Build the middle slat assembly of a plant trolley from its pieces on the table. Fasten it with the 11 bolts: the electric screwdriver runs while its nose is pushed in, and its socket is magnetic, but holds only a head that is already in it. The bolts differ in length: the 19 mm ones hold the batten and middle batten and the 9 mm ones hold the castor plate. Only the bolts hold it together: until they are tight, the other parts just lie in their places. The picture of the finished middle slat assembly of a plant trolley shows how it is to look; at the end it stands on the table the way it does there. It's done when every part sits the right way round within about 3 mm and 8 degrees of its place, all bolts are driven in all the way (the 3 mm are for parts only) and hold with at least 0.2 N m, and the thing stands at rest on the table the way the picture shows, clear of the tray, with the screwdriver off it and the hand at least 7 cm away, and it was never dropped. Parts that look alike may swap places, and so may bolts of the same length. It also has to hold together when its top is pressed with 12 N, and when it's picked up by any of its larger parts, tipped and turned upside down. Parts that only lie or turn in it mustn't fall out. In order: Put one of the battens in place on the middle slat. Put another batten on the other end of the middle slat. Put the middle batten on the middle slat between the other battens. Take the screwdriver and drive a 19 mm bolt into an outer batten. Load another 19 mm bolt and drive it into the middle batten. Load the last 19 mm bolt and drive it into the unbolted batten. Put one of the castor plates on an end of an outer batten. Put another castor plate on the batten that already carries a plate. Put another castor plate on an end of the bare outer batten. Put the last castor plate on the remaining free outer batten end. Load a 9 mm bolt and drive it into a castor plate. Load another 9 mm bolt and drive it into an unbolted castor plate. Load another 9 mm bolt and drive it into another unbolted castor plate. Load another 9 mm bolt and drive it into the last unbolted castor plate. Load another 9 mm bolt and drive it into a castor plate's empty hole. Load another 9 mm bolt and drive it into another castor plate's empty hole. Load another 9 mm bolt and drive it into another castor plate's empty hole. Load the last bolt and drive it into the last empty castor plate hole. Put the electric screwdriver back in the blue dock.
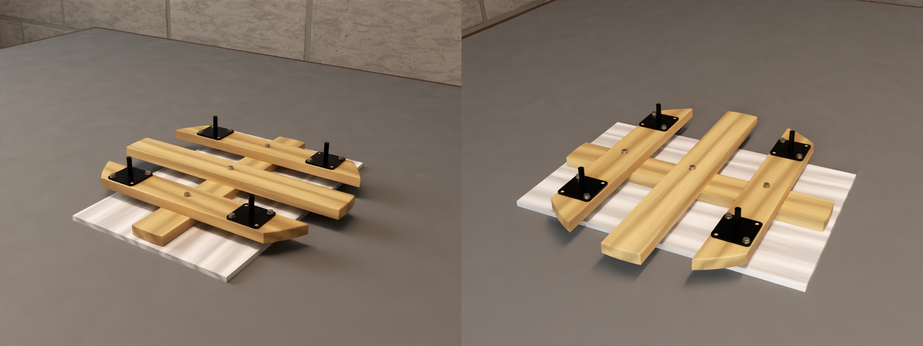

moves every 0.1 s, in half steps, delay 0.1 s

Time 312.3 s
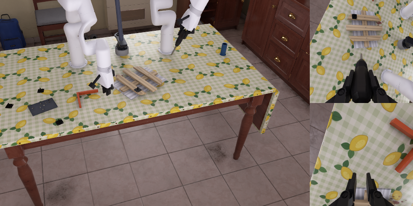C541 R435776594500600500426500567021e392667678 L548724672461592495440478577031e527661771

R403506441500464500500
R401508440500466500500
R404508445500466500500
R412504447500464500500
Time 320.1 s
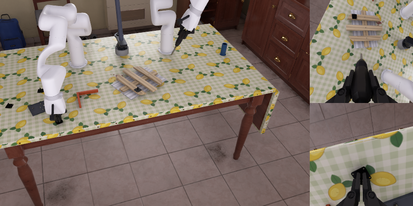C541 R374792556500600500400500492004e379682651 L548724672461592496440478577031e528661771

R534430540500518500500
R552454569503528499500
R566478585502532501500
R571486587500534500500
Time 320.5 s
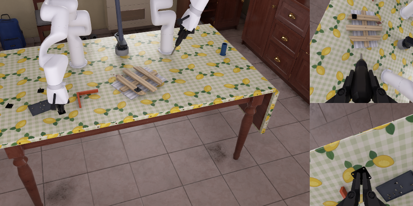C541 R380780564500600500400500504004e380675660 L548724672461592496440478577031e528661771

R574492592500536500500
R574490592500538500500
R575490588502536501500
R571496587502536501500
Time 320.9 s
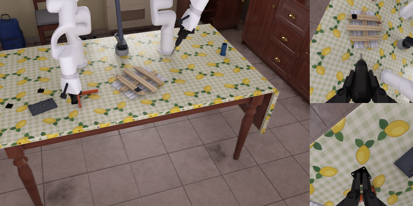C541 R395778582500600499404500529004e382666675 L548724672461592496440478577031e528661771

R571498589503536499500
R571500587500536500500
R566498583502536501500
R570496585502536501500
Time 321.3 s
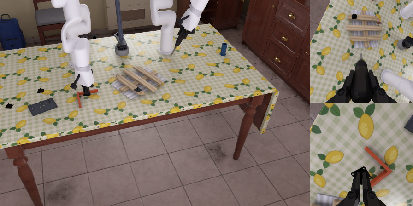C541 R409777600500600500415500553004e381662686 L548724672461592496440478577031e528661771

R565494579500536500500
R567496582500536500500
R571494583500536500500
R571492581500536500500
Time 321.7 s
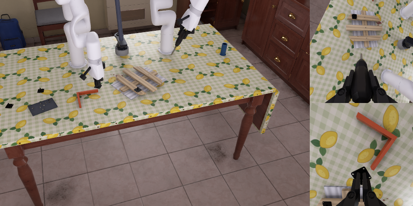C541 R425776619500600500434500575004e378660697 L548724672461592496440478577031e528661771

R572496583502536501500
R574496586503536499500
R573496588503536499500
R567498580500534500500
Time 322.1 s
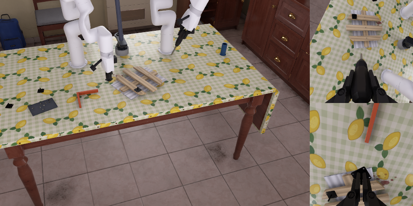C541 R440775636500600501455499589004e377660702 L548724672461592496440478577031e527661771

R563512574500532500500
R555530565500528500500
R535546542501518498500
R521550521501508498500
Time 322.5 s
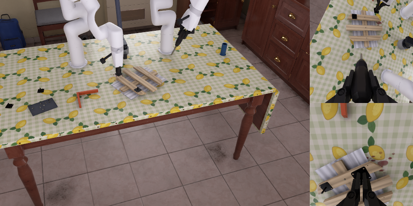C541 R451778649500600500473500596004e379660701 L548724672461592496440478577031e527661771

R506542506
R503526503
R498514499
R498508499500500500500
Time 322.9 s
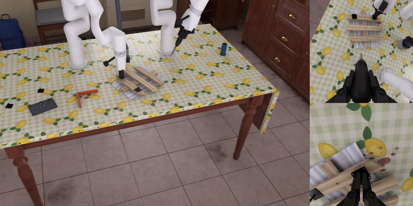C541 R454786652500600501477499597004e384661697 L548724672461592496440478577031e527661771

R498504499
hold
hold
hold
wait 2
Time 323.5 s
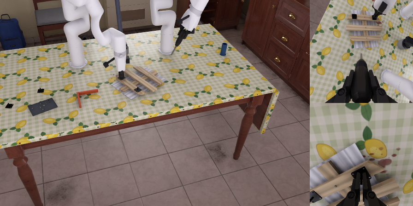C541 R454787652500600501477499597004e385661697 L548724672461592496440478577031e528661771

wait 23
R497500501497500501500
R497504503
R499506504
R499508502
R497506501
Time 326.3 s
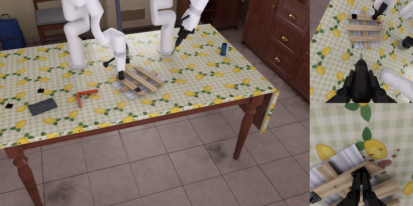C541 R453788652500600500477500597004e385661697 L548724672461592496440478577031e527661771

R497506501
hold
hold
hold
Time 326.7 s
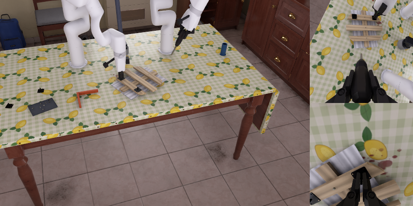C541 R453788652500600499477501597004e385661696 L548724672461592496440478577031e527661771

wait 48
R497502501502500501514
hold
hold
hold
hold
